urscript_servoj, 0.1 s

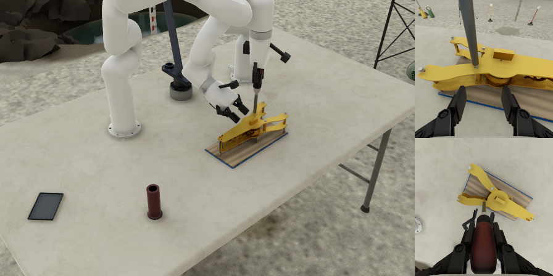R joints 29 5 20 107 -3 66 21, 396 48 255, 3 1 -100, 49 -87 0, 30. L joints 38 21 37 139 -85 75 155, 344 18 73, 85 23 -46, 26 -97 -1, 60. Camera 1324 -1012 1020, -60 53 -60, 65 76 2
servoj([0.5062, 0.0879, 0.3563, 1.8720, -0.0521, 1.1604, 0.3630]) # right
rq_move(168) # right
servoj([0.6698, 0.3731, 0.6412, 2.4312, -1.4862, 1.3174, 2.7063]) # left
rq_move(82) # left

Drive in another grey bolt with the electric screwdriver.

servoj([0.5055, 0.0900, 0.3557, 1.8893, -0.0508, 1.1428, 0.3617]) # right
rq_move(255) # right
